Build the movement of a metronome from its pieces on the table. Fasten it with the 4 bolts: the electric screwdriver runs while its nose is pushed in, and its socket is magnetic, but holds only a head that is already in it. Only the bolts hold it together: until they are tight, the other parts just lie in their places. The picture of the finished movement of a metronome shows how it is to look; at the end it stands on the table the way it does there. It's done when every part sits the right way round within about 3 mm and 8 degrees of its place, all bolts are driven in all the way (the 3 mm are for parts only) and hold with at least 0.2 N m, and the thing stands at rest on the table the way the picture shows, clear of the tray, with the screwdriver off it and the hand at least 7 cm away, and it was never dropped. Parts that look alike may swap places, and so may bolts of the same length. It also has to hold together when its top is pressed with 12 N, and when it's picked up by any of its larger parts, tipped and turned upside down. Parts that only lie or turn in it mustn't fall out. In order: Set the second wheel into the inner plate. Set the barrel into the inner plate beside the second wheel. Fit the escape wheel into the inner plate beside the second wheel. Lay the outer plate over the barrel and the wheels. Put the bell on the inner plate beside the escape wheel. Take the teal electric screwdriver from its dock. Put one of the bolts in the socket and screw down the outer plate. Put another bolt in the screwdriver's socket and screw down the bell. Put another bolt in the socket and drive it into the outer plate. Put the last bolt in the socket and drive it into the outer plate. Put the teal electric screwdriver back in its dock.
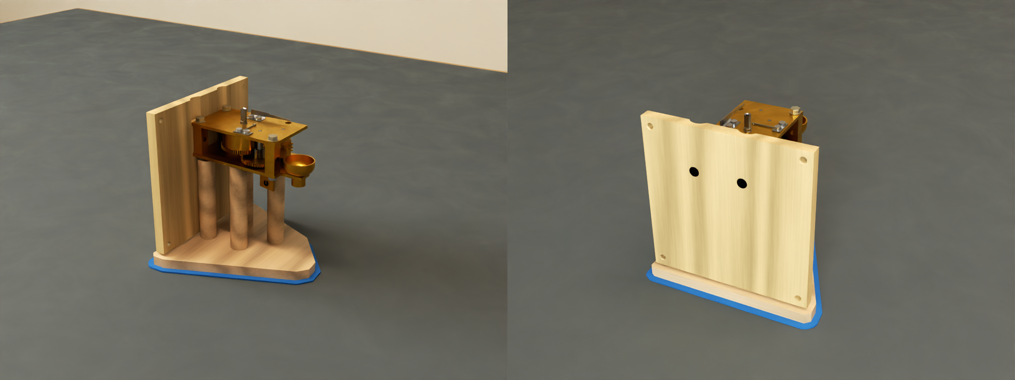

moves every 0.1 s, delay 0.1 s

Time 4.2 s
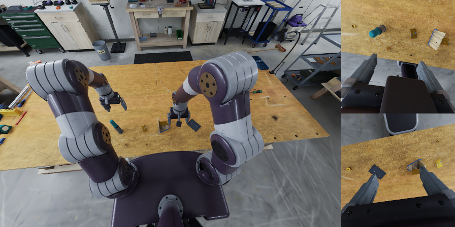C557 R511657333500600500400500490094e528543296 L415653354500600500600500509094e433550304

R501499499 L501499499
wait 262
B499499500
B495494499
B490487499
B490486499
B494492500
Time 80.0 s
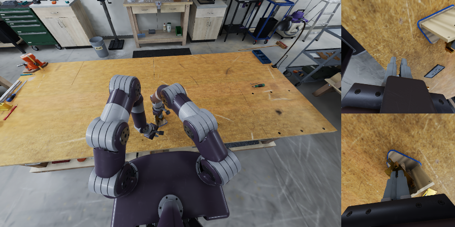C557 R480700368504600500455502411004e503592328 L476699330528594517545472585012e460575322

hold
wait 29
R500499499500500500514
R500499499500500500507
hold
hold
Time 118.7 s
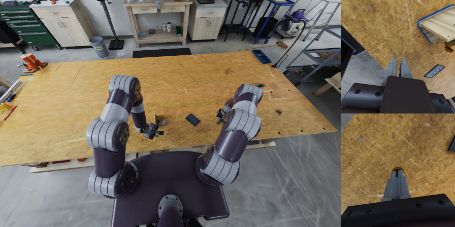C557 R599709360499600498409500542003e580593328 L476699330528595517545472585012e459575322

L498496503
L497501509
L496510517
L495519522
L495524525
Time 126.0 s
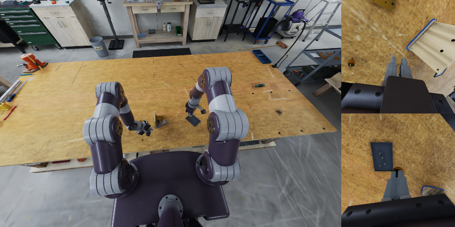C557 R535688364500600499446499416003e540572328 L461710343537590523569457558012e439588328

R445496504501467501500
R444496503500467501500
R445495503500468502500
R445495502500468502500 L500499499
R445495502501469502500
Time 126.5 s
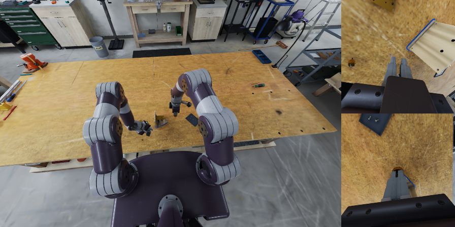C557 R507686366500600499501499400003e523574326 L461710343537590523569457558012e440588328

R447497502501470501500
R450499502501471501500
R457503501500475501500
R466507500500481502500
R478511500501488502500
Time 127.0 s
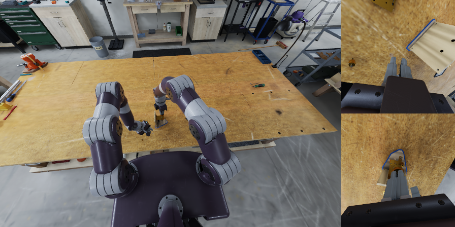C557 R482687368500600499548499412003e509580325 L461709343537590523569457558012e440588328

R488513500501494501500
R495512500
R498508500500499500500
R500504500
hold
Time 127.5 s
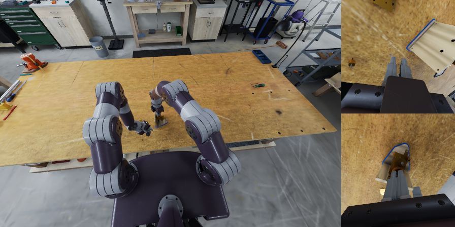C557 R477692368499600499556500417003e504586326 L461709343537590523569457558012e440588328

R501499499
hold
hold
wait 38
R501499499500502500500
R501499499500506500500
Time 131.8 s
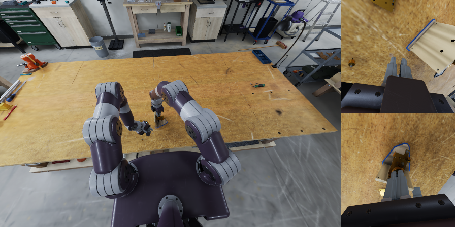C557 R477692368499600499556500417003e504587326 L461709343537590523569457558012e440588328

R501499499500513500500
R501499499500523500500
R501499500500532500500
R500499500499541500500
R500499500499547500500
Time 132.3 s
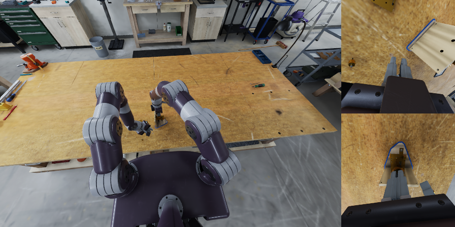C557 R477692368499600500520500402003e504586326 L461709343537590523569457558012e440588328

R500498499499549500500
R500498499499549500500
R501498499499549500500
R501499499499549500500
R501499499499549500500
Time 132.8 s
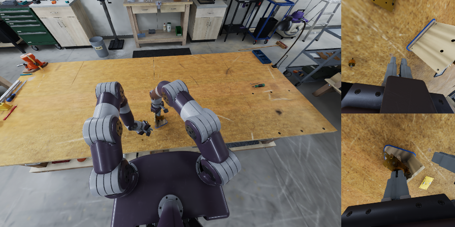C557 R477692368498600500437499422003e504586326 L461709343537590523569457558012e440588328

R501499499499549500500
R500498499499550500500
R500498499499550500500
R500499499499549500500
R500499499499550500500
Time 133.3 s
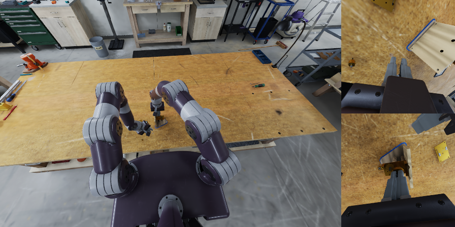C557 R476692368498600500400498500003e504586326 L461709343537590523569457558012e440588328

R501499499499549500500
R501499499499550500500
R501499499499550500500
R500499499499550500500
R500499500499549500500
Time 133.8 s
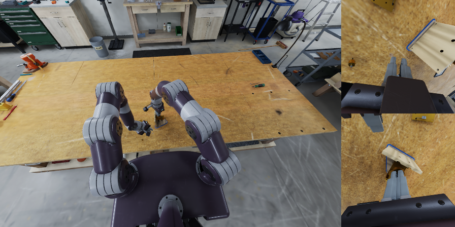C557 R476692368498600500438499578003e504586326 L461709343537590523569457558012e440588328

R500499500499549500500
R501499500499550500500
R501499499499548500500
R502499499499542500500
R501499499499533500500
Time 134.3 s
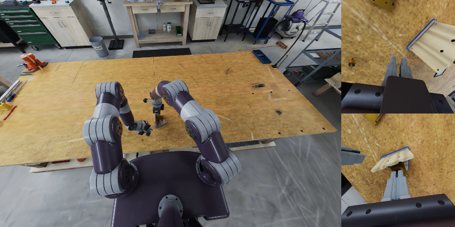C557 R476692369497600500520501598003e505586326 L461709343537590523569457558012e440588328

R501498499500523500500
R501498499500514500500
R501498499500506500500
hold
hold
